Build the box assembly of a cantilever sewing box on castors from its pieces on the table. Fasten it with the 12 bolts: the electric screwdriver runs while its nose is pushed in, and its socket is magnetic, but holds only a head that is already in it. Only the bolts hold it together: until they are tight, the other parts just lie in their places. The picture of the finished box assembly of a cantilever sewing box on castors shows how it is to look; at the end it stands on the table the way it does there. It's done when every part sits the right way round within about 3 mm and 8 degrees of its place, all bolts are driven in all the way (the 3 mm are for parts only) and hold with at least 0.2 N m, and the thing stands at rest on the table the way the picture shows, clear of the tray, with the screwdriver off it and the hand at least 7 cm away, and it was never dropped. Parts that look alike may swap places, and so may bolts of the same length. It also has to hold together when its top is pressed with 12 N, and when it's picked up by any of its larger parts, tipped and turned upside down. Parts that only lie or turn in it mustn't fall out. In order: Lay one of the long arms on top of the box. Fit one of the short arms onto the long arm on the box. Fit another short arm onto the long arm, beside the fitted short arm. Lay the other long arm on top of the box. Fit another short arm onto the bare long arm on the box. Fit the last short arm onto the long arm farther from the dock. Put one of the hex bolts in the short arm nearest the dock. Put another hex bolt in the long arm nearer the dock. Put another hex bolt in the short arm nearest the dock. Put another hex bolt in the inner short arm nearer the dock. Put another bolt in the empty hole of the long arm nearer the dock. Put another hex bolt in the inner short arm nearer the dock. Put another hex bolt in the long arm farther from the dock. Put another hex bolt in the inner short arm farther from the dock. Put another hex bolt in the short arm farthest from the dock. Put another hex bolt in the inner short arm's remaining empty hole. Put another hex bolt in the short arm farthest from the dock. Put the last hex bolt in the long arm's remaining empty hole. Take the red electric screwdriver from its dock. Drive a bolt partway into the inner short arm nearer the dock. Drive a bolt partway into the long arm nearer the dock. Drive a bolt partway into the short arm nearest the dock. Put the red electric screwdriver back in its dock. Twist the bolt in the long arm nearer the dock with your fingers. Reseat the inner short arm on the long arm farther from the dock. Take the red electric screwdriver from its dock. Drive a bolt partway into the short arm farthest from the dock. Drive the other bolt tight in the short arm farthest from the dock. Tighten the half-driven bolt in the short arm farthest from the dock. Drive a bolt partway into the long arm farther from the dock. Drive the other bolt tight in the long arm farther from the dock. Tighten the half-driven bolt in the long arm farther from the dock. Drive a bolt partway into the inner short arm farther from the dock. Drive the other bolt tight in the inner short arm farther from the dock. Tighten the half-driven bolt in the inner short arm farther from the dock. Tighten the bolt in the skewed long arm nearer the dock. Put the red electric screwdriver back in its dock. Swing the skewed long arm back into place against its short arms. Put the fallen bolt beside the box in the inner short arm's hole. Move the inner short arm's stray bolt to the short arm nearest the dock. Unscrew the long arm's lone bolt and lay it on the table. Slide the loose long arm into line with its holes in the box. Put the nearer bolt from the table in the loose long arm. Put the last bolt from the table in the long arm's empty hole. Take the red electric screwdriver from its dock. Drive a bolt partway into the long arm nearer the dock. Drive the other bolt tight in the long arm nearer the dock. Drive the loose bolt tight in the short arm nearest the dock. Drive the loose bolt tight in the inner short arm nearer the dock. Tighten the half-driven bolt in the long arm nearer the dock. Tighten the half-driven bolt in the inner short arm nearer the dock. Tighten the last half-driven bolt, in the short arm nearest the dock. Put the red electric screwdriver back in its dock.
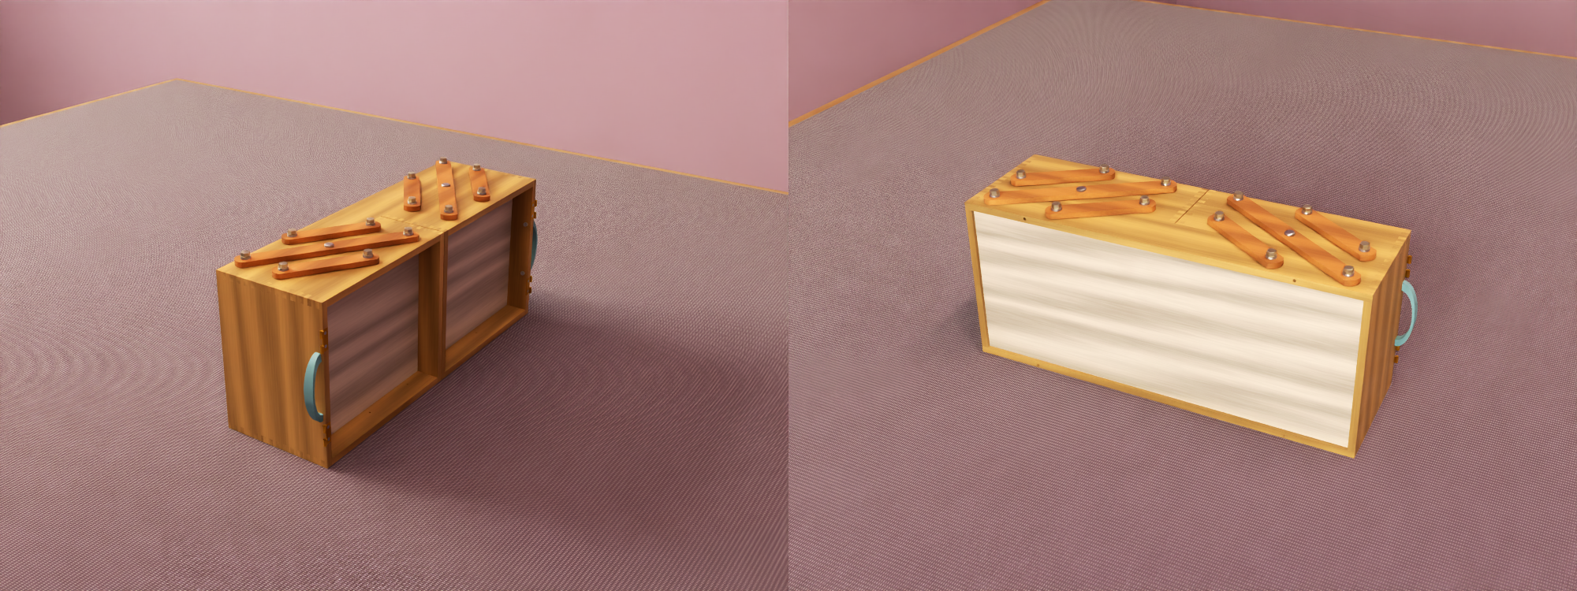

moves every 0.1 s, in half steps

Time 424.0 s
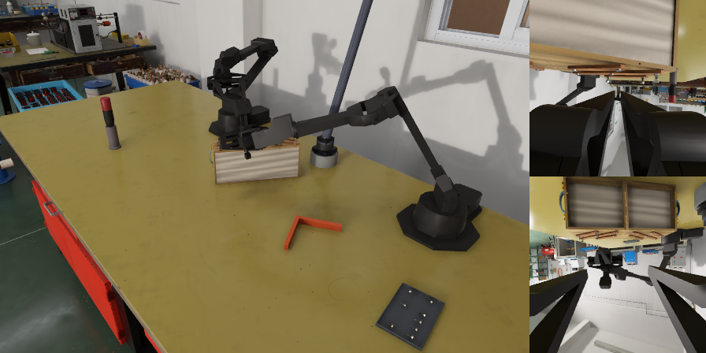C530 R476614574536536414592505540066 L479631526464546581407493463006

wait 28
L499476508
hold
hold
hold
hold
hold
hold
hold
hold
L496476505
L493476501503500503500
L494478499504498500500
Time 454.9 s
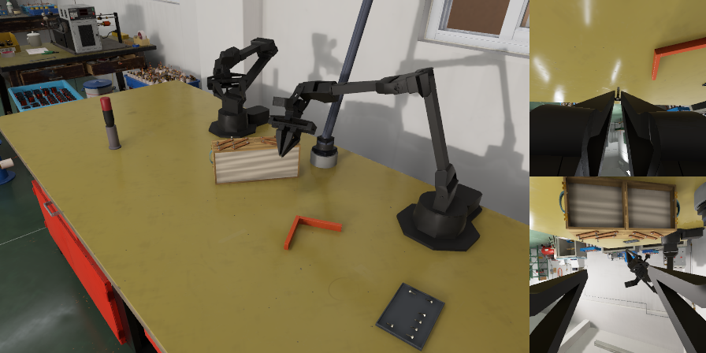C530 R476614574536536414592505540066 L511626499458566437577488437006

L428454632480538530500
L430452633482538531500
L432454632484538532500
L433454630487538534500
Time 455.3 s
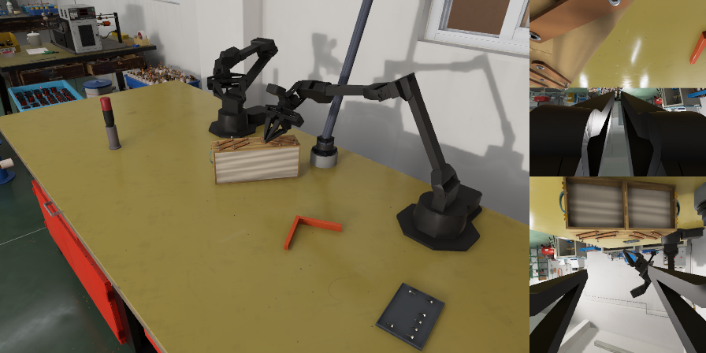C530 R476614574536536414592505540066 L499621522435549442562490422006

L434456628489536535500
L440460620490534533500
L448468606492530532500
L462478586495524526500
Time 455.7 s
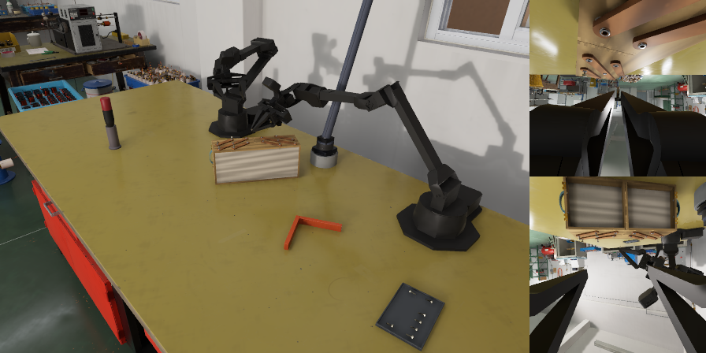C530 R476614574536536414592505540066 L490620539420535452549493413006

L473486565497518521500
L483492543500512515500
L490496526
L495494515503504508500
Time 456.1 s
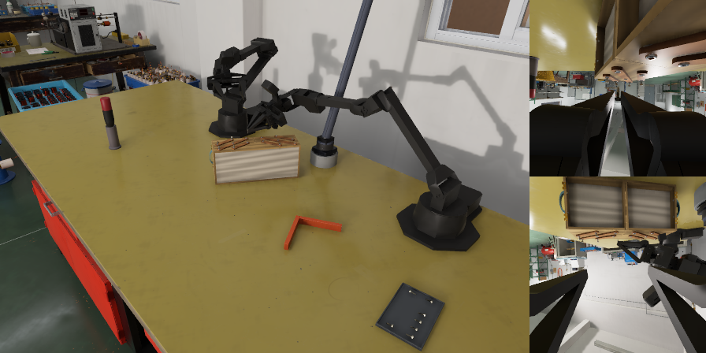C530 R476614574536536414592505540066 L487623545415530457544493410006

L500488511
L501482507502502505500
L501480507
hold
hold
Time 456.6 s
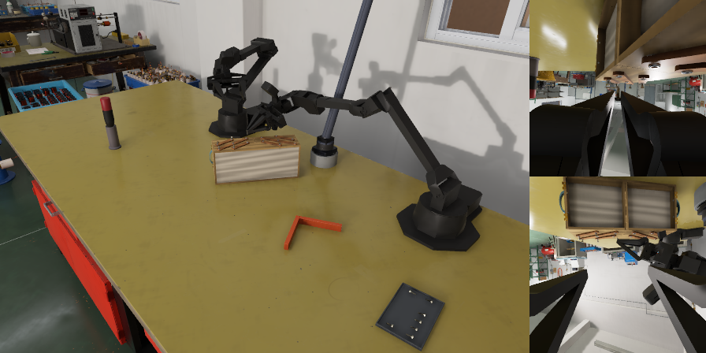C530 R476614574536536414592505540066 L487624546415530457543494410006

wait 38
L498474504
L494472499
L490472498502500505500
L488474492
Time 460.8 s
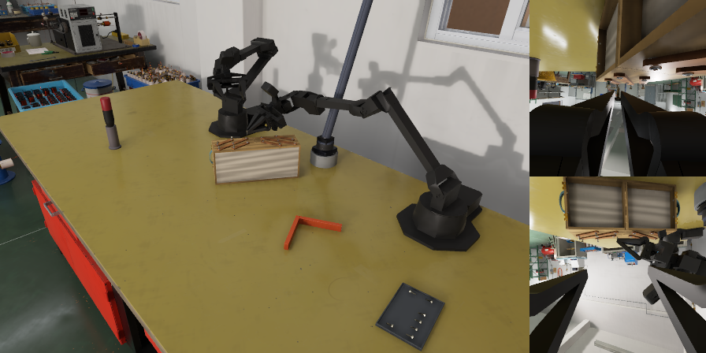C530 R476614574536536414592505540066 L487625546415530457543493410006

L487478490
L490484489
L491490491
L494498493
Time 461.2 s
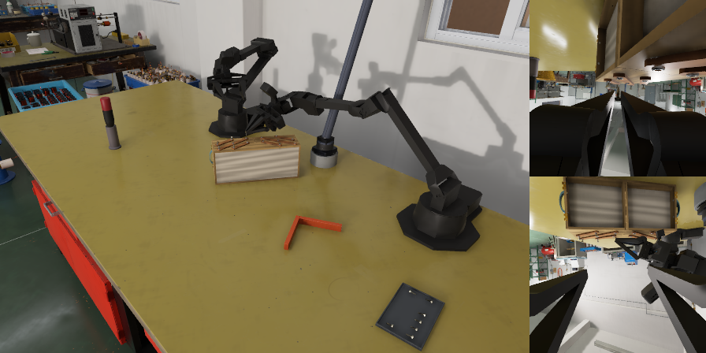C530 R476614574536536414592505540066 L486625545415530457543494410006

L496498494501500503500
L496496494
hold
hold
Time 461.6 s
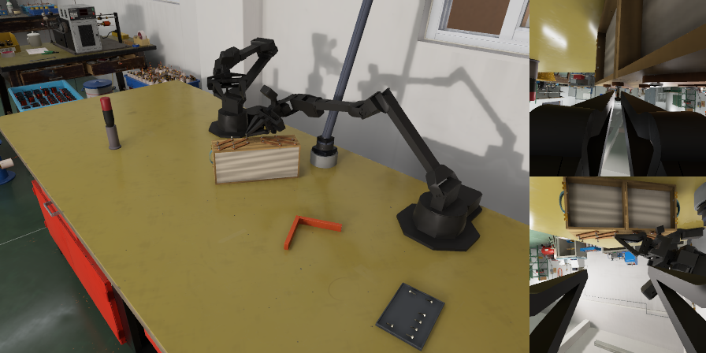C530 R476614574536536414592505540066 L486627545415530457543493410006

hold
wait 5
L495484496
L494486495
L494488495
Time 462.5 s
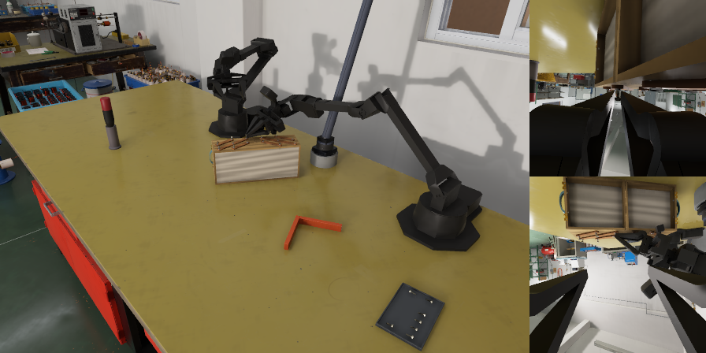C530 R476614574536536414592505540066 L486628545415530457543493410006

hold
L494484493
L494484493
hold
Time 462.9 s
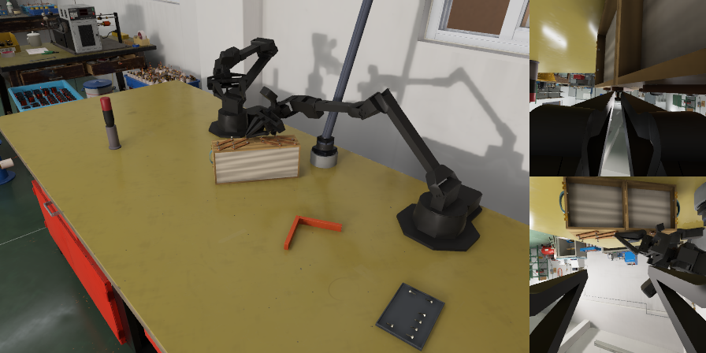C530 R476614574536536414592505540066 L486628545415530457543493410006

hold
L494484493
hold
hold
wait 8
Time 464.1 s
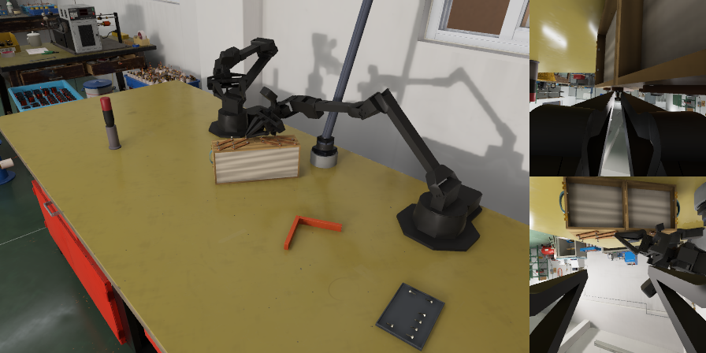C530 R476614574536536414592505540066 L486628545415530457543493410006

hold
hold
hold
hold
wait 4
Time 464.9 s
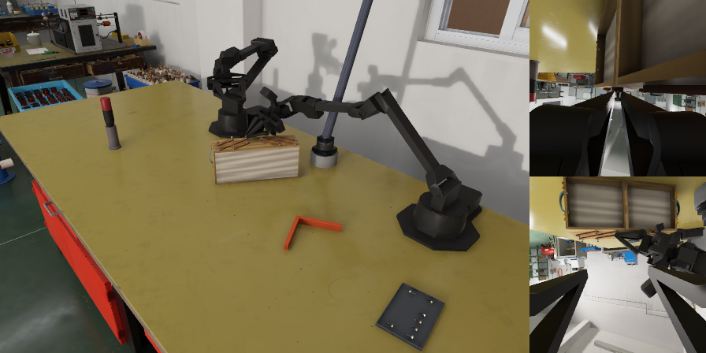C530 R476614574536536414592505540066 L486628545415530457543493410006

hold
hold
hold
hold
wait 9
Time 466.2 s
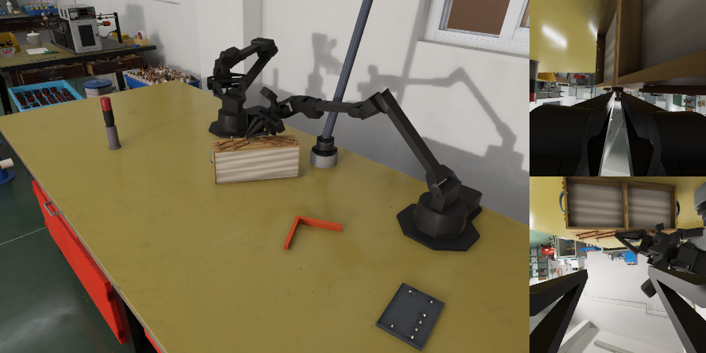C530 R476614574536536414592505540066 L486628545415530457543493410006

hold
hold
L494484493503500503509
hold
hold
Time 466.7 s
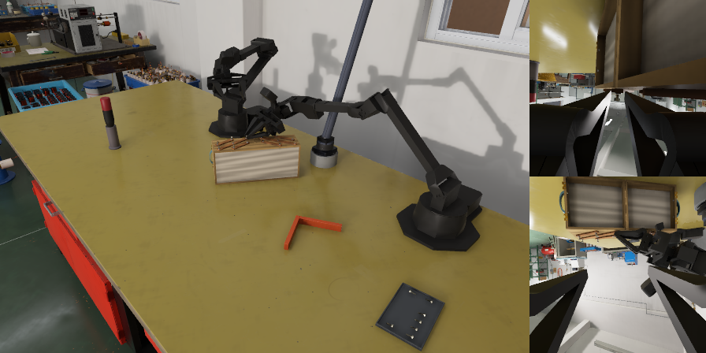C530 R476614574536536414592505540066 L485629545415530458542493410015

L494478493503498503500
hold
L501466498
L506450505504500506500
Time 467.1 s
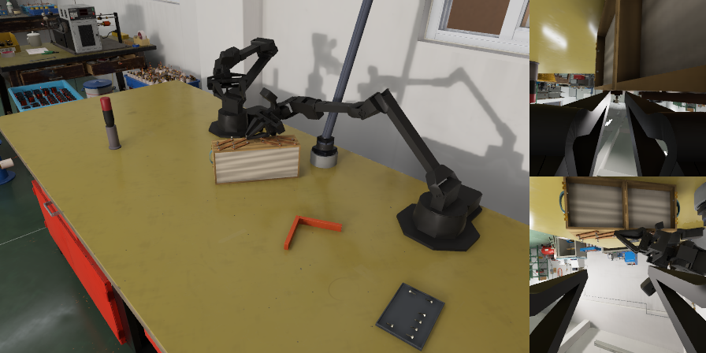C530 R476614574536536414592505540066 L486629545415530457543493410015

L512436508506500507500
L518424513
L526416505510498507500
L532410492511494505496
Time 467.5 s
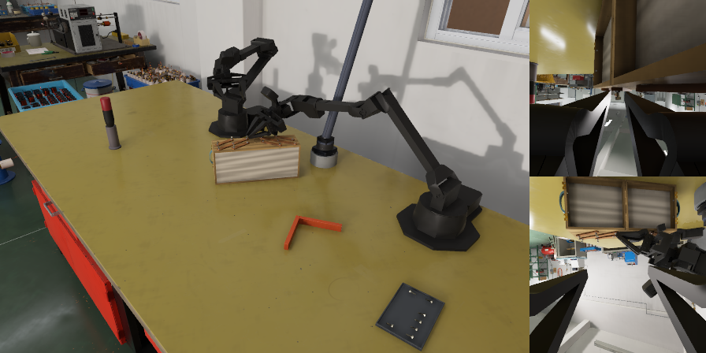C530 R476614574536536414592505540066 L487628545415530456543492410015

L537416466512488499500
L540428439511480494500
L546440411514474489500
L550448387515466485500
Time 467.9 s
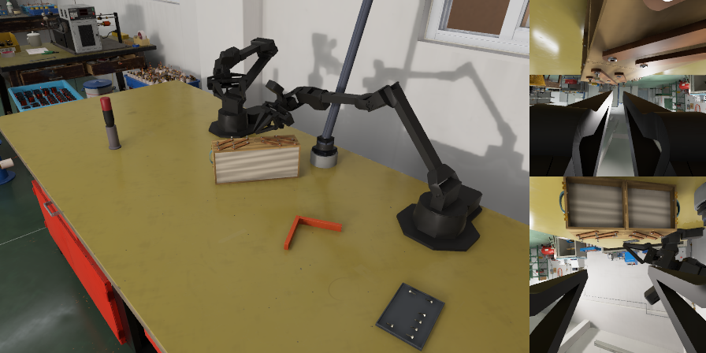C530 R476614574536536414592505540066 L493623541420535452549493413011

L554460369517460481500
L557468361518458480500
L566478363521458478500
L570486363522460479500
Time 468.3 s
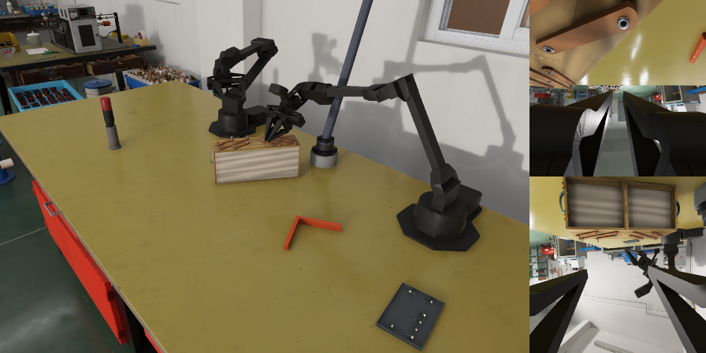C530 R476614574536536414592505540066 L503623519439550439566490426011

L572492363524460480500
L570496363525460483500
L570498367525460483500
L569500369526460485500
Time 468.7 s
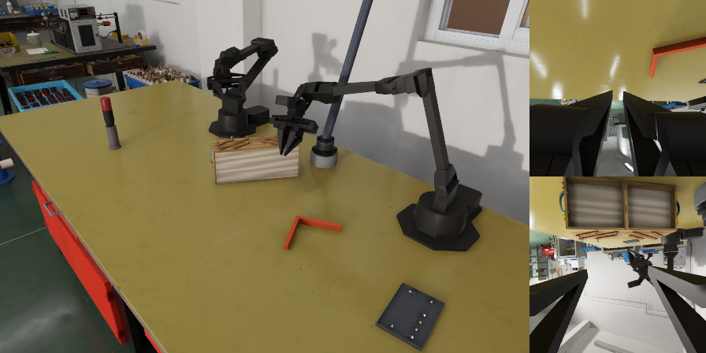C530 R476614574536536414592505540066 L512625501457562434578488438011

L572504372528462486500
L573506371529462489500
L572508372529462489500
L572510377528462491500
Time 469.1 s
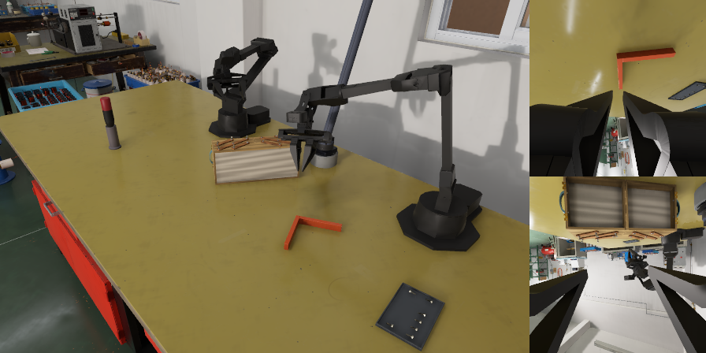C530 R476614574536536414592505540066 L525630479481575437589486456011

L572512377530462492500
L572514377531464494500
L572514377530462496500
L571514376529462500500
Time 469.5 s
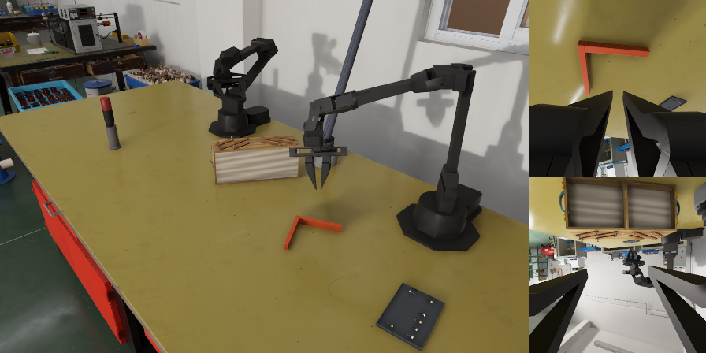C530 R476614574536536414592505540066 L537634459498585447595485473011

L571514380528462501500
L571516380530462502500
L573516381529460504500
L574516382528460506500
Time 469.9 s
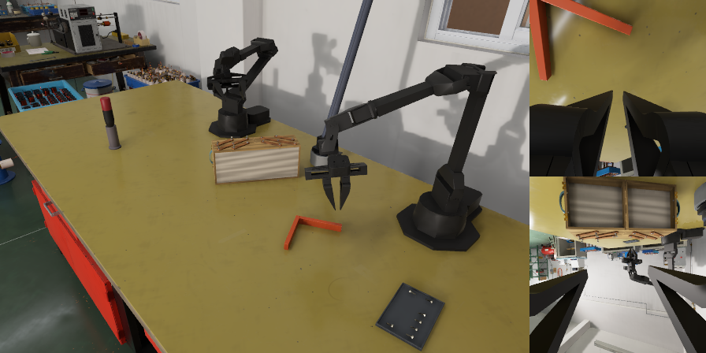C530 R476614574536536414592505540066 L548638440510592462599486491011

L573514386526458510500
L568514388526458511500
L565516389526458511500
L564518386525458513500
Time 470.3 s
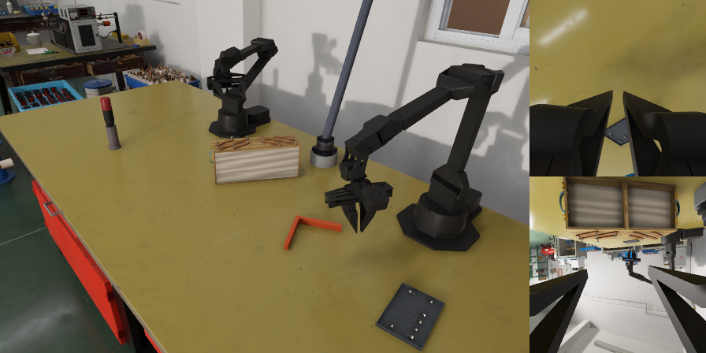C530 R476614574536536414592505540066 L559642422514597479599489511011

L564520386524458515500
L560524385522458514500
L557520383520458518500
L555518382518456519500
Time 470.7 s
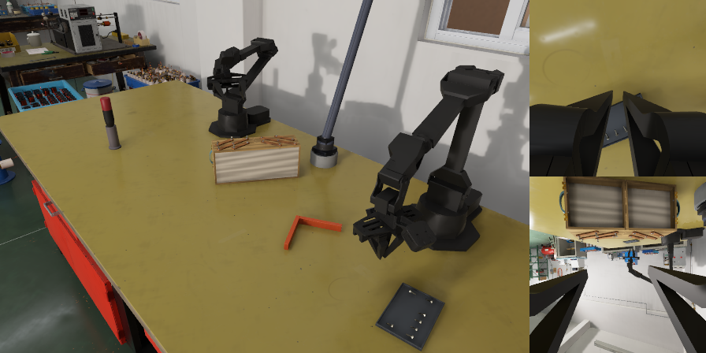C530 R476614574536536414592505540066 L569647407512599493595491529011

L557516383515456520500
L556518385514456522500
L549520395511462520500
L542524407509466519500
